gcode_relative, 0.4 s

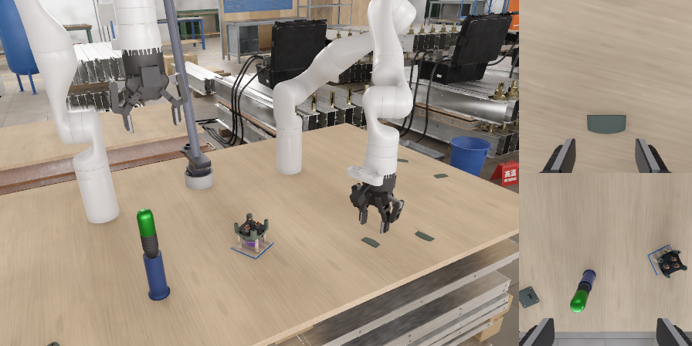R 415 -198 372, 0 0 -100, 0 100 0, 85. L 563 285 66, 0 0 -100, -97 -24 0, 54. Camera 1184 -330 605, -82 39 -43, 45 89 -3

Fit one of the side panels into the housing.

T2 G91 G1 X-1.7 Y-1.9 Z-23.3
